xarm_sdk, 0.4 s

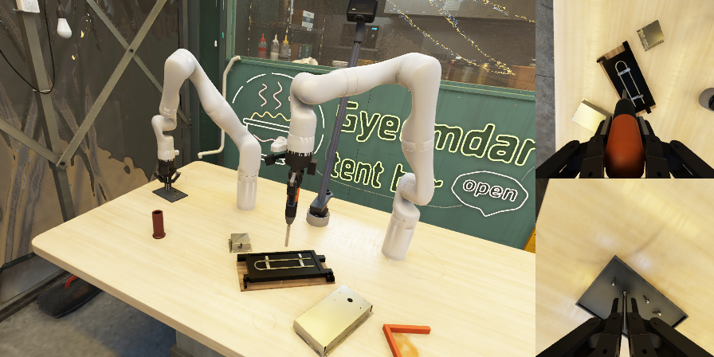R 154 -712 796, 0 0 -100, -50 87 0, 2. L 400 3 1067, 0 0 -100, -99 -17 0, 35. Camera 1173 251 1484, -83 -36 -42, -43 90 8
right.set_servo_cartesian([153.8, -711.6, 796.1, 180.0, 0.0, -150.1])
right.set_gripper_position(17)
left.set_servo_cartesian([400.0, 2.6, 1067.2, 180.0, -0.1, -80.1])
left.set_gripper_position(347)

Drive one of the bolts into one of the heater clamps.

right.set_servo_cartesian([152.7, -711.8, 819.0, 179.9, -0.1, -150.2])
right.set_gripper_position(0)
left.set_servo_cartesian([399.9, 2.6, 1068.3, 180.0, -0.1, -80.1])
left.set_gripper_position(252)
